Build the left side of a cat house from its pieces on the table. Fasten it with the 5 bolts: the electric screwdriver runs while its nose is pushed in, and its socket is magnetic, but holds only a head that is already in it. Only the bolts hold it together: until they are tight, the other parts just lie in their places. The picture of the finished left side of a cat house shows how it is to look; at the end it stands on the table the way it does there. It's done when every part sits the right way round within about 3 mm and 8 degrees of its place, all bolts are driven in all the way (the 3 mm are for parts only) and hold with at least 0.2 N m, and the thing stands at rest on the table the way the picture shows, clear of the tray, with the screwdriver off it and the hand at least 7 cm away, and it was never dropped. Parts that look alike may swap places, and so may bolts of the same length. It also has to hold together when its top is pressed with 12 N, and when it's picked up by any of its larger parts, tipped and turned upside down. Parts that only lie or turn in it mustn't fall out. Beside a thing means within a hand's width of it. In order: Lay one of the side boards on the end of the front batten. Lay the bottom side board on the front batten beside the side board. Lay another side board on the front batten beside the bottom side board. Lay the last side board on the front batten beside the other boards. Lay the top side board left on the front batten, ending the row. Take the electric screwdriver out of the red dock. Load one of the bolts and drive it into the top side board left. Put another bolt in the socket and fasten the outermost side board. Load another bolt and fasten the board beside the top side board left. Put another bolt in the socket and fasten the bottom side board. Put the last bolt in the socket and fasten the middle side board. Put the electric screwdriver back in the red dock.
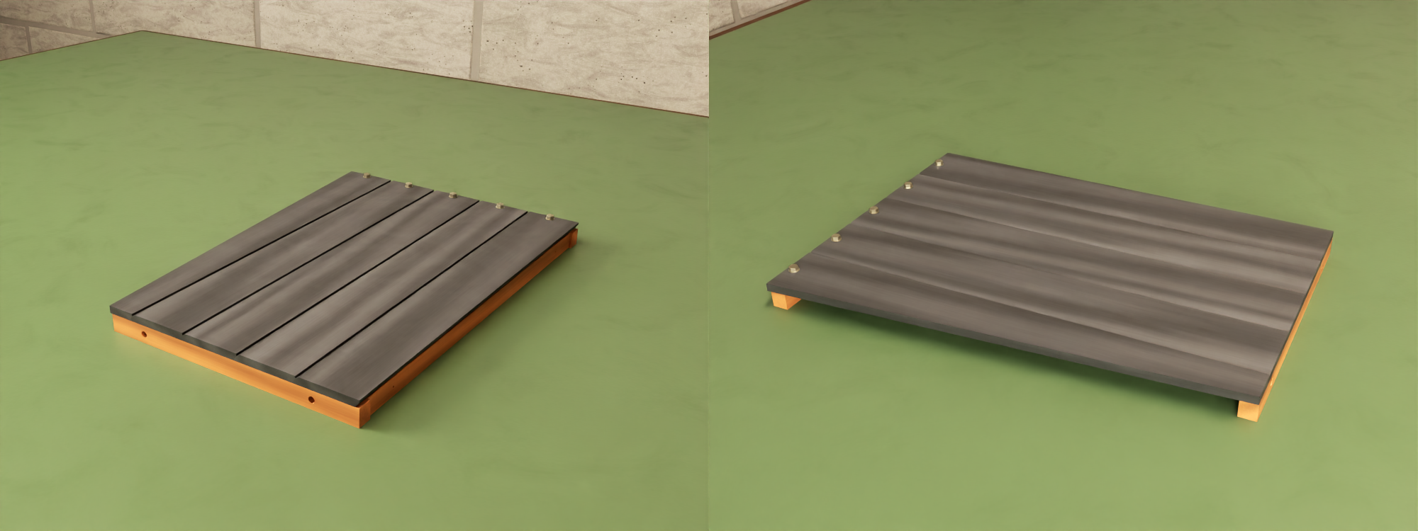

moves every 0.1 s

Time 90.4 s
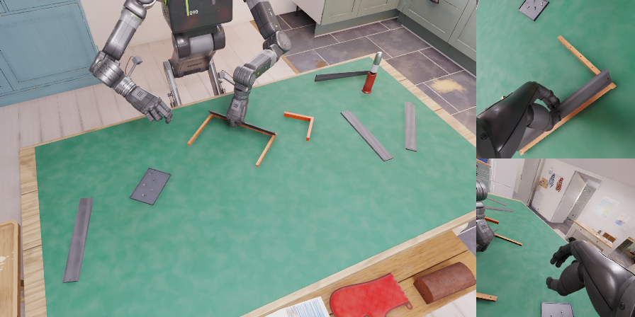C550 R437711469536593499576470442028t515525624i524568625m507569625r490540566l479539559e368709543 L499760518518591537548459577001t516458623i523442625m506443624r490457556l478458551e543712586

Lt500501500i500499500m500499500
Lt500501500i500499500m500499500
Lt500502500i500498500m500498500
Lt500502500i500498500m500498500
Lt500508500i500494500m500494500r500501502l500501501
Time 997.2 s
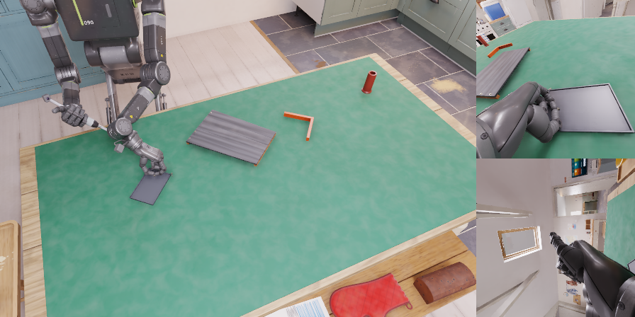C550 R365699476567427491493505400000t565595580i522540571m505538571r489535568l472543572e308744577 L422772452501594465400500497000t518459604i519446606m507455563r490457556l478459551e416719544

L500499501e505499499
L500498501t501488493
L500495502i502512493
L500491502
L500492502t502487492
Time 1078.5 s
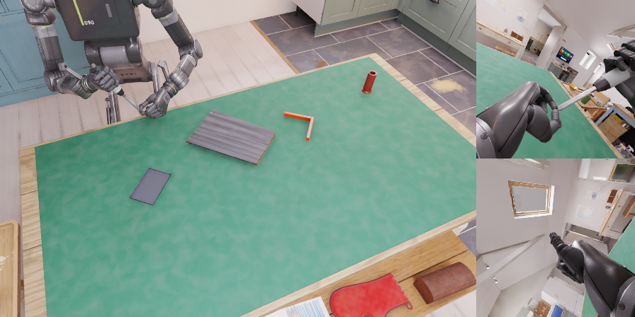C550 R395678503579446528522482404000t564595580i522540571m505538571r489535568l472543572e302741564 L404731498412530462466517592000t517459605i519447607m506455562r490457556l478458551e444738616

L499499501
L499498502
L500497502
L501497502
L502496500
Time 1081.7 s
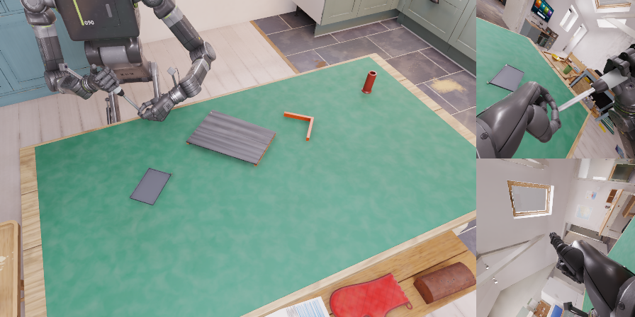C550 R395679503579446528522483404000t564595580i522540571m505538571r488535568l472543572e302741564 L403731499406531514512491599000t517459605i519447607m506455562r490457556l478458551e460730595

L500500499507512500500
L499500499507512500500
L499500499507512501500
L499499500506511501500t503487492
hold
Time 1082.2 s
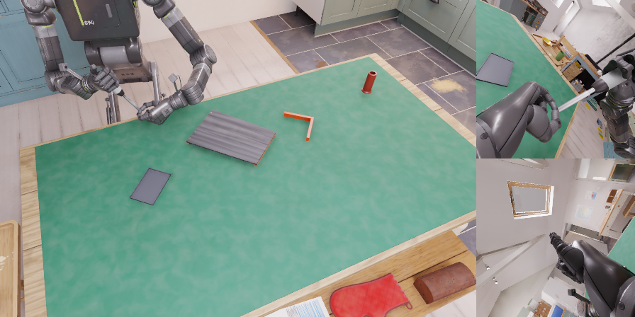C550 R395679503579446528522483404000t564595580i522540571m505538571r488535568l472543572e302741564 L403731500410527536531481593000t517459605i519447607m506455562r490457556l478458551e462727584

hold
L498500501
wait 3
L499499500
hold
hold
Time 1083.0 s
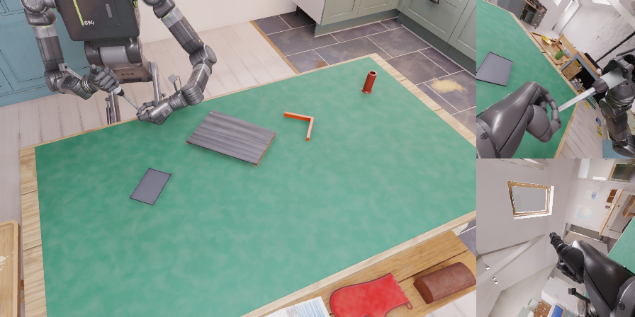C550 R395678503579446528522483404000t564595580i522540571m505538571r488535568l472543572e302741564 L403731500411527536531481593000t517459605i519447607m506455562r490457556l478458551e461727583

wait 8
Lt501493497i501507496
Lt500499500i500501500
Lt500501500i500499500
Lt500502500i500498500
Lt500503500i500497500
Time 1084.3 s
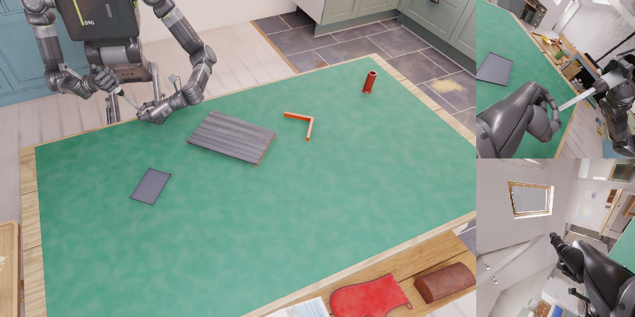C550 R395678503579446528522483404000t564595580i522540571m505538571r488535568l472543572e302741564 L403731500411527536531481593000t517461606i519446607m506455562r490457556l478458551e461727583

Lt500504500i500497500
Li500497500
Li499498500m500500501r500500501l500500501
Li499498500m500501505r500502503l501502503
Lt500501501m500501506r500503504l501503504
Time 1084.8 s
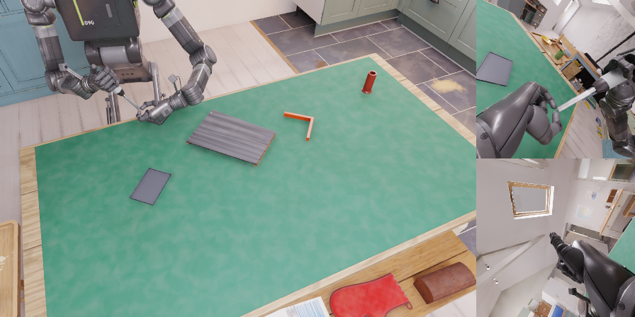C550 R395678503579446528522483404000t564595580i522540571m505538571r488535568l472543572e303741564 L403731500411527536531481593000t517464606i518442607m506456565r490458558l478459553e461727583

L499500500i500499501m500500506r500500505l500501504
L500500500m500499504r500501503l500500503
L503501499t500502500i500499500m500499504r500500502l500500503
L507501498i500499500m500500502r500500502
L512502497m500500502r500500502l500500502
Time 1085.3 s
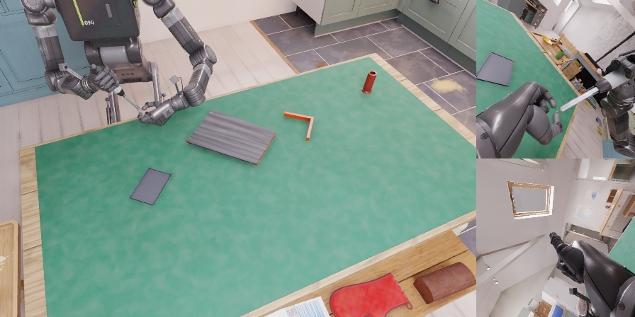C550 R395678503579445528522483404000t564595580i522540571m505538571r488535568l472543572e303741564 L405732499411527536532481593004t517466606i518440608m507456572r490459563l478460558e462727583

L516501496m500500502r500500502
L516500496r500500502
L512499497r500500502l501501501
L507499499m500501501
L502499500
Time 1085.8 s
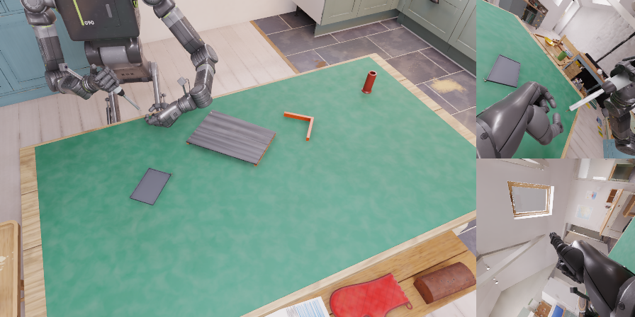C550 R395678503579445528522483404000t564595580i522540571m505538571r488535568l472543572e303741564 L412732498411527536531481593004t517467606i518440608m507456574r490459566l479461560e463725582

hold
hold
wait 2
B502502505
B509507518
L500499500 B519515536
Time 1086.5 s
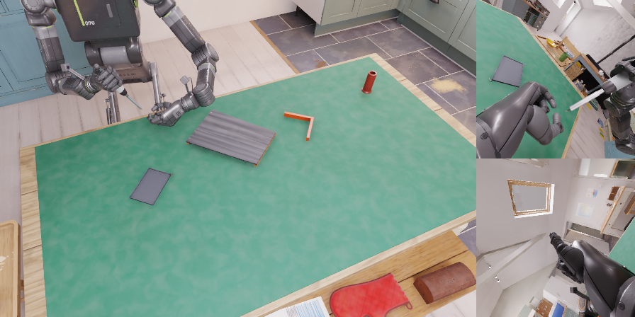C550 R399678503578445531525482405000t564595580i522540571m505538571r488535568l472543572e305741562 L416732498410527533528481594004t517467606i518440608m507457574r490459566l479461560e465725582

B527522552
B532526561
B532527563
B528524555
B521518542
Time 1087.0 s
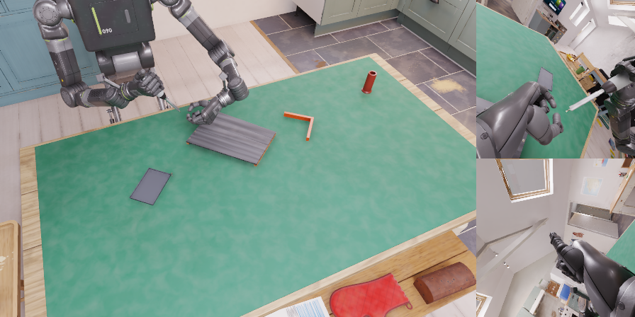C550 R436679500570446546544483412000t564595580i522540571m505538571r488535568l472543572e328741540 L452733498405526514509480598004t517467606i518440608m507457574r490459566l479461560e481725592

B511509522
hold
hold
hold
hold
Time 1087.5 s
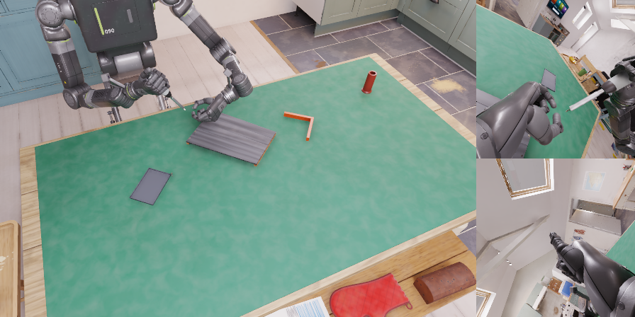C550 R437678501569445547546482413000t564595580i522540571m505538571r488535568l472543572e333742537 L455732500404527512507481598004t517467606i518440608m507457574r490459566l479461560e484725594

hold
hold
hold
hold
hold
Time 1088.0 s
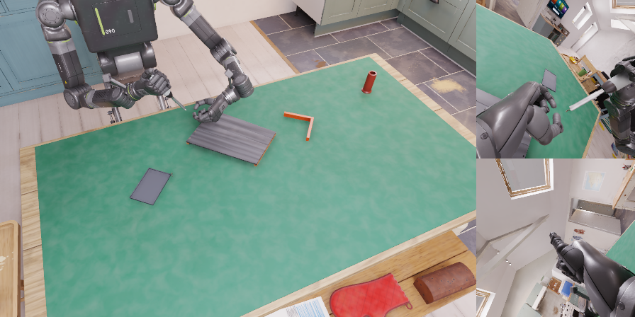C550 R438678501569445547546483413000t564595580i522540571m505538571r488535568l472543572e333741536 L455732500404527512507481598004t517467606i518440608m507457574r490459566l479461560e484725594

hold
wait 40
R500499501
R503501506499499501500 L502501503499502498500
R509505512498498503500 L505504506497504495500
R517509520496496506500 L511509510494508491500
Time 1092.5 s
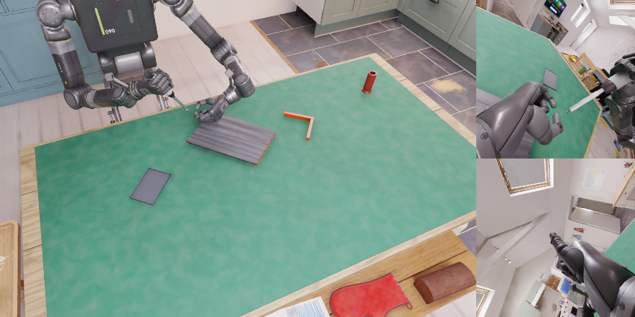C550 R441680504570448550548482414000t564595580i522540571m505538571r488535568l472543572e333741536 L457734502406531514509483598004t517467606i518440608m507457574r490459566l479461560e484724594

R523511526495494508500 L515513513492511488500
R528514531494493509500 L519516517491513486500
R531515534493492510500 L520516519490514484500
R531516535493492510500 L520516519490515484500
R530517535493492511500 L520516519489515484500
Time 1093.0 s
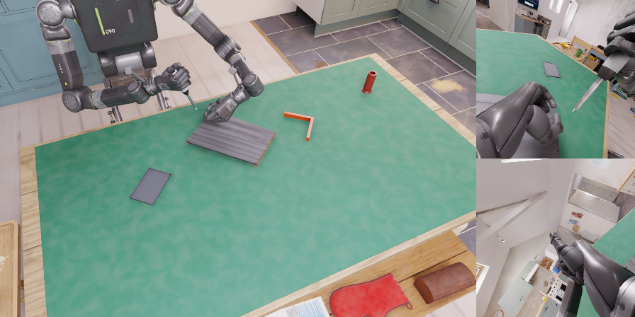C550 R456689521569465563561483423000t564595580i522540571m505538571r488535568l472543572e336738527 L467743511422556527530495595004t517467606i518440608m507457574r490459566l479461560e488721594

R530518534493492511500 L519518519489515484500
R531517533493493511500 L519520520490514484500
R529518531493492511500 L517519519490514484500
R527520529492492511500 L515518517490514484500
R521523523493493510500 L510519512491514485500
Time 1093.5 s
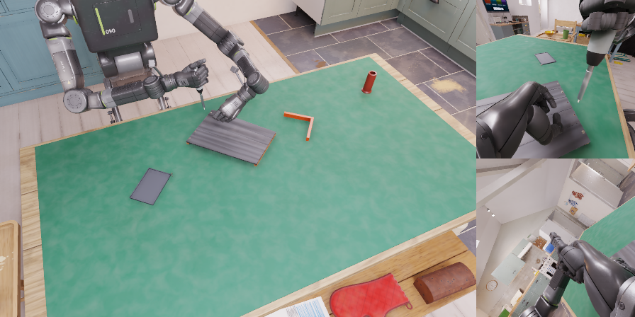C550 R472700537564485575574487434000t564595580i522540571m505538571r488535568l472543572e345728514 L478754520448580531552500586004t517467606i518440608m507457574r490459566l479461560e491718597

R516525518494494509500e517483484 L505520508492512487500
R509523510496496506500 L501515504493509490500
R504518504497497504500e505499502 L499509502495506493500
R500512501e502502504 L499503501
R499506500
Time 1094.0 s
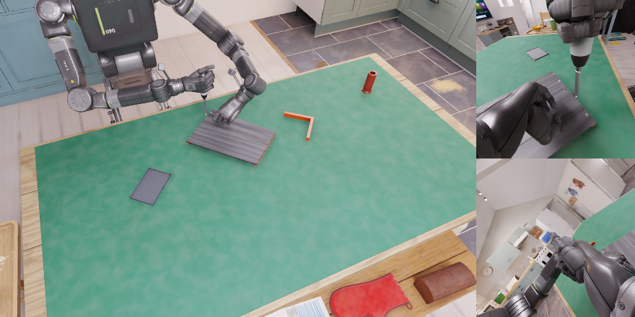C550 R475710541560493579579490439000t564595580i522540571m505538571r488535568l472543572e349726513 L479761522462588529561500579004t517467606i518440608m507457574r490459566l479461560e491718599

hold
R499500500
hold
L499499500
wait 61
R498500499e500499499
R498503498
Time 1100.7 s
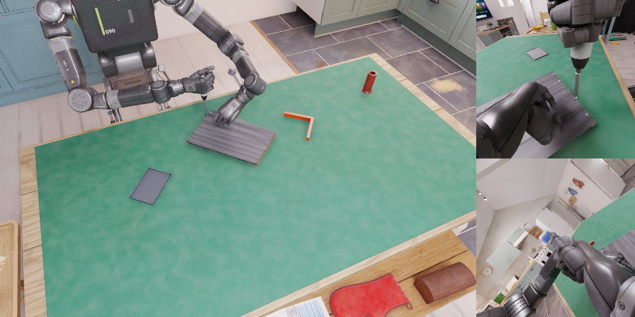C550 R475711541560493579579490439000t564595580i522540571m505538571r488535568l472543572e349727514 L479761522462588529561500579004t517467606i518440608m507457574r490459566l479461560e491718599

R498506498e499504505
R498508500
R498507501e500504506
R498505500
R498505500
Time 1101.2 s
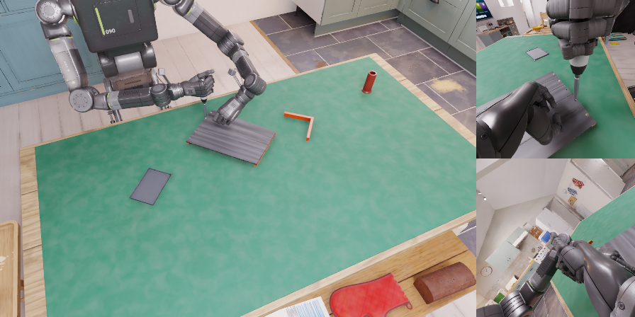C550 R475715540560493579579490439000t564595580i522540571m505538571r488535568l472543572e348730517 L479761522462588529561500579004t517467606i518440608m507457574r490459566l479461560e491718599

R498505500
R499504500
hold
hold
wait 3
Ri500501498m500501498r500501499
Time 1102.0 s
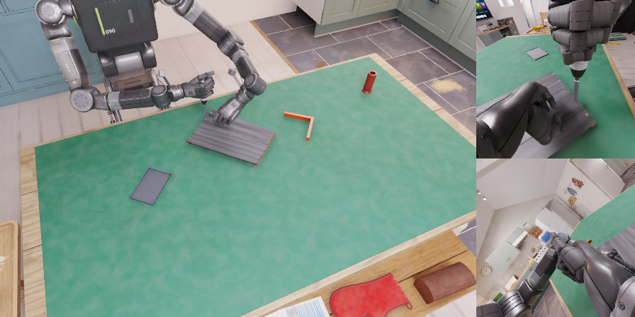C550 R475716540561493579579490439000t564595580i522540571m505538571r488535568l472543572e348731519 L479761522462588529561500579004t517467606i518440608m507457574r490459566l479461560e491718599

R499499501
R499500501i500501495m500503494r500502495
R499503501t498501500
R500504502t496502499
R501506502
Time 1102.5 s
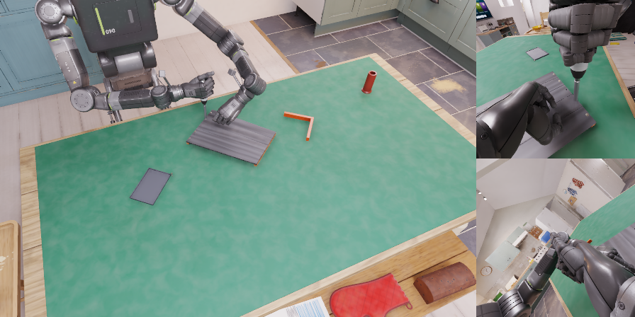C550 R475717541560493579579490439000t563596580i522539570m505538571r489535568l472543572e348732520 L479761522462588529561500579004t517467606i518440608m507457574r490459566l479461560e491718599

R501506501
R500505500
hold
R499504500
hold
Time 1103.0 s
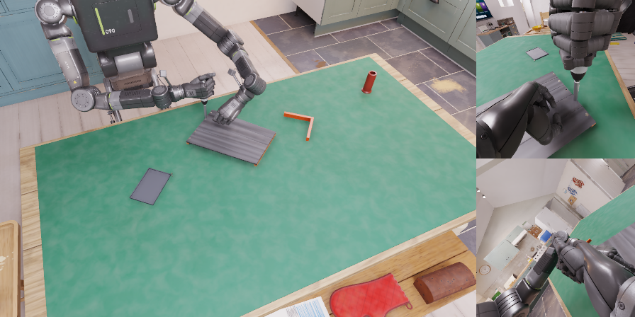C550 R475718541561495579579490439000t561597579i522539570m505538571r489535568l472543572e349731520 L479761522462588529561500579004t517467606i518440608m507457574r490459566l479461560e491718599

hold
hold
hold
hold
hold
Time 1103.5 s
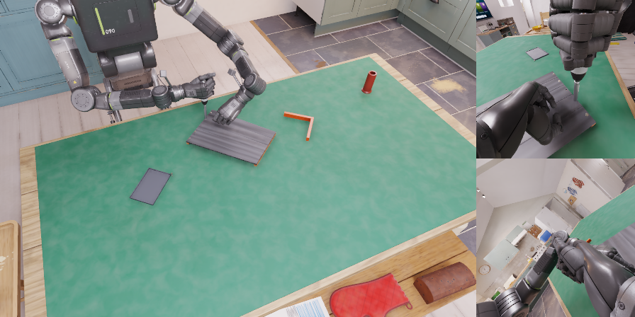C550 R476718541561495579579490439000t561597579i522539570m505538571r489535568l472543572e349731520 L479761522462588529561500579004t517467606i518440608m507457574r490459566l479461560e491718599

hold
hold
hold
hold
R499504500
